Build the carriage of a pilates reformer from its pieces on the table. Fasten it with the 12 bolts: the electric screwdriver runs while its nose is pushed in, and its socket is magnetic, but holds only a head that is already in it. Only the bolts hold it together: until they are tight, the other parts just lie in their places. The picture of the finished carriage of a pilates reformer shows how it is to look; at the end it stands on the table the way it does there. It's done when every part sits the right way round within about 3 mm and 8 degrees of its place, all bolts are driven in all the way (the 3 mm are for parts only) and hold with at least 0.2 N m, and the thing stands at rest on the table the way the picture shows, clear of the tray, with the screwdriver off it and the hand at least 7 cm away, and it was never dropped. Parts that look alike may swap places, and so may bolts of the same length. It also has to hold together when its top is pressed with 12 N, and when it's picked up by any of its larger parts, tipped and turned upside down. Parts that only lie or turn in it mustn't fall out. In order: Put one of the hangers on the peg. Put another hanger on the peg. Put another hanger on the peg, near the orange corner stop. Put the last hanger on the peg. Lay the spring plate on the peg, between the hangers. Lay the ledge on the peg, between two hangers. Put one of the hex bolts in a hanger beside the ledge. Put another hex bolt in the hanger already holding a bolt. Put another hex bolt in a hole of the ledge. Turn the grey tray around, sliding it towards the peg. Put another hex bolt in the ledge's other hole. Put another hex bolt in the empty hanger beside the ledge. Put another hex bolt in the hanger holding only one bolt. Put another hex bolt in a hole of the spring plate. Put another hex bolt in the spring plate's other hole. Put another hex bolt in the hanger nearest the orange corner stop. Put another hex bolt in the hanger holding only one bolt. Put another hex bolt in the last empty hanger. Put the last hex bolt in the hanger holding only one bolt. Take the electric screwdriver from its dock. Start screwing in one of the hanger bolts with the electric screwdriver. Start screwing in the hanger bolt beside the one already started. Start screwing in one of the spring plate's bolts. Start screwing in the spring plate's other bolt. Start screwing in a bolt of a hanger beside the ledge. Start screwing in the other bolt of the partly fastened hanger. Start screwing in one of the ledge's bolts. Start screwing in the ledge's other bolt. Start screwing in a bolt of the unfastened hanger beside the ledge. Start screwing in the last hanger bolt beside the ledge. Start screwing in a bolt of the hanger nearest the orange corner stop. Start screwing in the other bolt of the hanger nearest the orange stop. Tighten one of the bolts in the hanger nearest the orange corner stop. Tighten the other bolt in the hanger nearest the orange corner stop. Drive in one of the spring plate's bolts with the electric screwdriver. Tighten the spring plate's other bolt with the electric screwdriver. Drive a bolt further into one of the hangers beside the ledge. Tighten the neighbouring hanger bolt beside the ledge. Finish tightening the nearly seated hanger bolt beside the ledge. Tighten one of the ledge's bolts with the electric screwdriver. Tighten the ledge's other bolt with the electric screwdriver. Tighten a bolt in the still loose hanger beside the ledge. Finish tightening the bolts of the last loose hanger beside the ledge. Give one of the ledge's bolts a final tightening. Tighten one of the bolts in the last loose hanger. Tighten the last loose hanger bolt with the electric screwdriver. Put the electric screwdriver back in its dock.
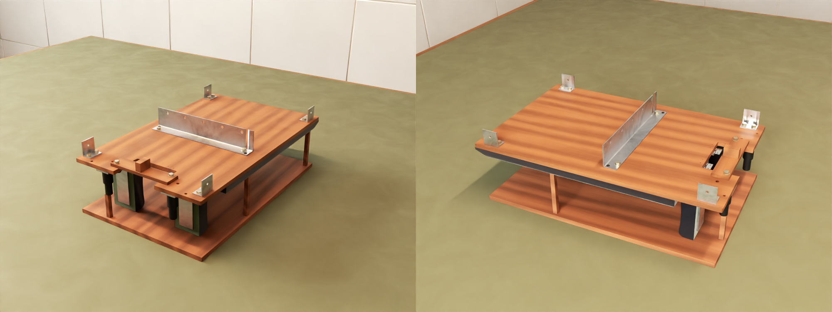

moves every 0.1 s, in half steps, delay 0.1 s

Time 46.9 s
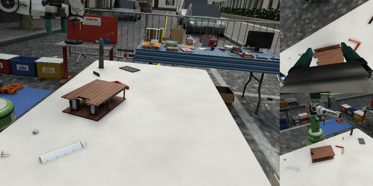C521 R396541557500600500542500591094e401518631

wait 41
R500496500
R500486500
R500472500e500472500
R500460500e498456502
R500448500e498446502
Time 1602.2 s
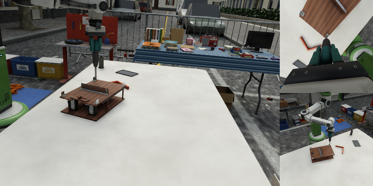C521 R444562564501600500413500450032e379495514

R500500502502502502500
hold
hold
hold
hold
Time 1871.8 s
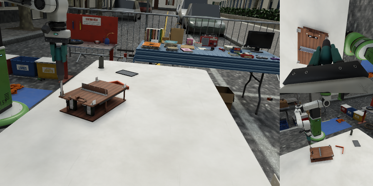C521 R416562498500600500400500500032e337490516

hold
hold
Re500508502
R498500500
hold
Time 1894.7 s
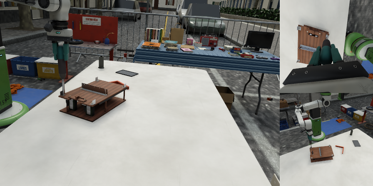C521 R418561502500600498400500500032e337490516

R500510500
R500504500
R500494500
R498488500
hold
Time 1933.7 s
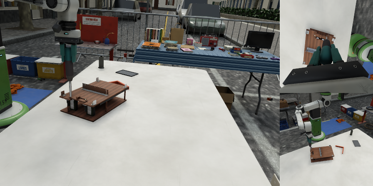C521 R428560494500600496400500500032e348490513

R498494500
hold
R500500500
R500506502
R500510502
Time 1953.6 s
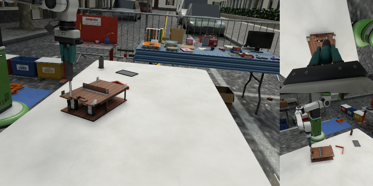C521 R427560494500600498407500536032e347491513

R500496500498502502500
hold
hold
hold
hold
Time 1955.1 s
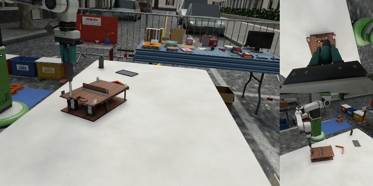C521 R427561494499600498408500539032e348492513

R498498500498502502500
R498492500
R498494500498502502500
R498496500
R498496500498502502500
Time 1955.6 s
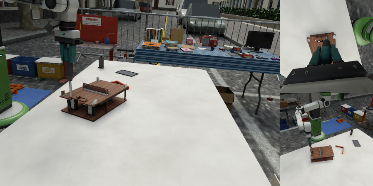C521 R427561494499600498409500540032e348492513

R500496498498502502500
R500498498498502502500
R500498498498502502500
hold
hold
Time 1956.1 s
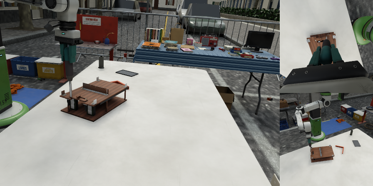C521 R427560494499600498409500542032e348491513

hold
hold
hold
hold
hold
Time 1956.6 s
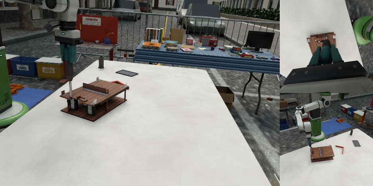C521 R427560494499600498409500542032e348491513

R498500500
R498502498
R498506498498502502500
R498510498
R498510500496502501500
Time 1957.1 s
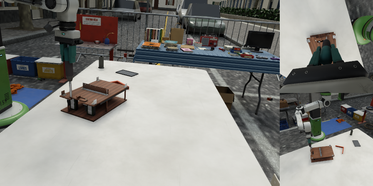C521 R427561494499600499410500543032e348492513

hold
R498500500498502502500
R498492500498504502500
R498492500
R498494498498502502500
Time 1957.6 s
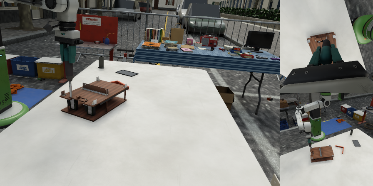C521 R427561494499600498411500545032e348492513

hold
R500496498498502502500
hold
R500498500498502502500
hold
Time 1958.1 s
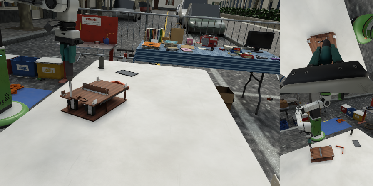C521 R427561494499600498411500546032e348492513

hold
hold
hold
hold
hold
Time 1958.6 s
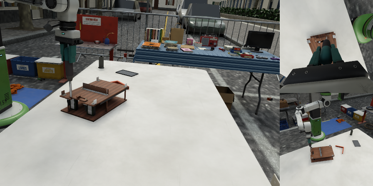C521 R427561494499600498412500547032e348492513

hold
hold
R498500498498502502500
R498504498
R498510498
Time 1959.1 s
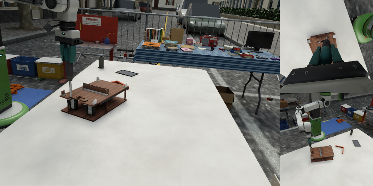C521 R427561494499600498412500547032e348492513

R498510500498502502500
hold
R498502500496502501500
R500494500
R500492498498502502500
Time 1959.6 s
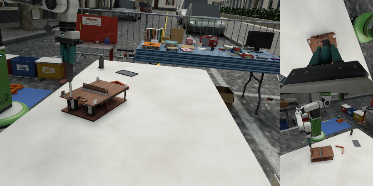C521 R427561494499600498413500549032e348492513

hold
R498494498498502500500
hold
R498496500498502502500
R500496500498502502500
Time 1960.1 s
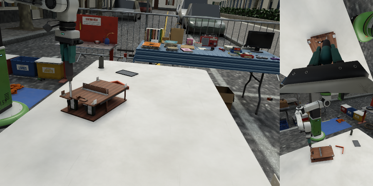C521 R427561494499600498413500550032e348492513

R498496500498502502500
hold
hold
hold
hold
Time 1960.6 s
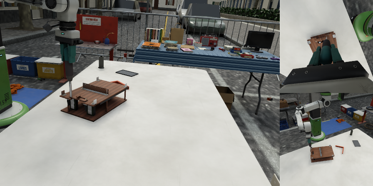C521 R427561494499600498414500551032e348492513

hold
hold
R498498498
R498500498
R498502500498502502500
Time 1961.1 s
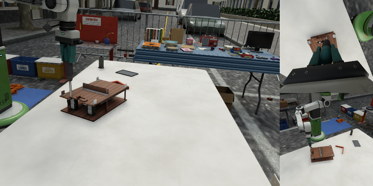C521 R427561494499600499414500551032e348492513

R500508500
R500510500498502502500
R500510500
R498506500498502502500
R498498500
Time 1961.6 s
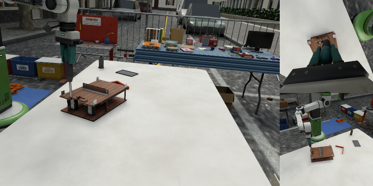C521 R427561494499600499415500552032e348492513

R498492500498502502500
R500494500
R500496500498502502500
hold
R498496498498502500500
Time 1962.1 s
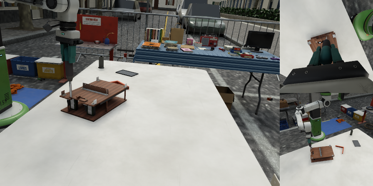C521 R427561495498600498416500554032e348492513

R498498498
R500498498498502502500
R500498500
hold
hold
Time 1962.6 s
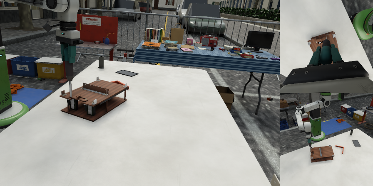C521 R427561495498600498416500555032e348492513

hold
hold
hold
hold
hold
R498502498498502502500
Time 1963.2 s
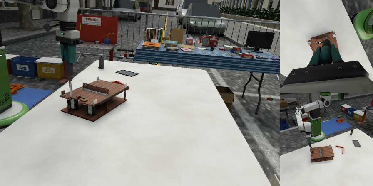C521 R427561495499600498416500555032e348492513

R498504498
R498510498498502502500
R498510500
R500508500496502501500
R500502500
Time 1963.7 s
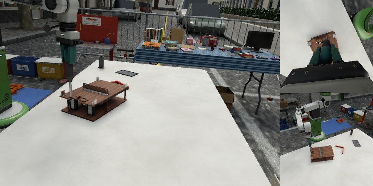C521 R427561494499600499417500556032e348492513

R500496500498502502500
R500494500
R498496500498502500500
R498496498498502500500
hold
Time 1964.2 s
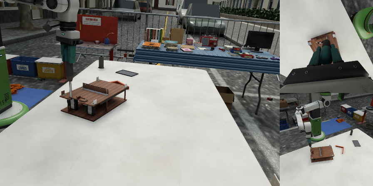C521 R427561495498600498418500557032e348492513

R500498498498502502500
hold
R498498500498502502500
hold
hold
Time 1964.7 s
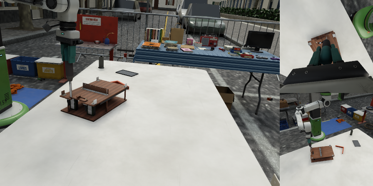C521 R427561495498600499419499559032e348492513

hold
hold
hold
hold
hold
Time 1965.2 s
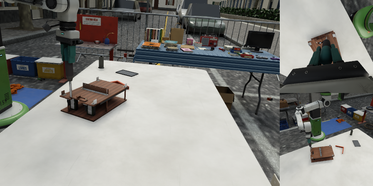C521 R427561495499600499419500559032e348492513

hold
hold
hold
hold
hold
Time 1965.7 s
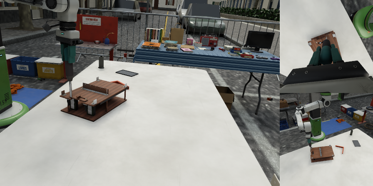C521 R427561495499600499419500559032e348492513

hold
hold
hold
hold
hold
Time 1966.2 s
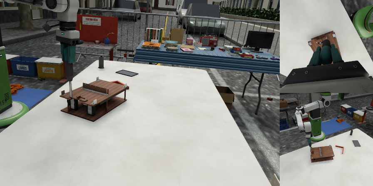C521 R427561495499600499419500559032e348492513

hold
hold
hold
hold
R500498498498502502500
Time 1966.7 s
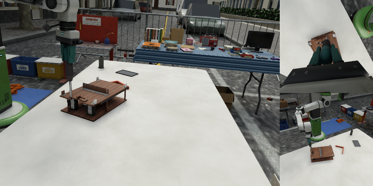C521 R427561495499600499419500559032e348492513

R500502498
R500506498
R500510500
R500508500496502499500
R498502500
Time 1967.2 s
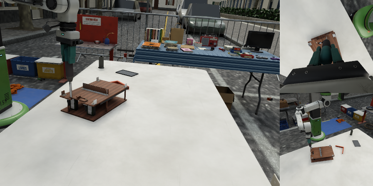C521 R427561494498600499420499560032e348492513

R498494498498502502500
R500490498498502502500
R498492498498502502500
hold
R498494498498502502500
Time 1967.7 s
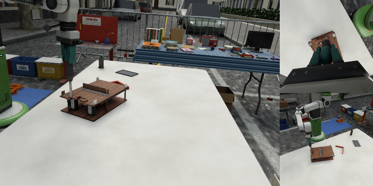C521 R427561495498600499421500561032e348492513

hold
R500496500496502501500
hold
R498496498498502502500
hold
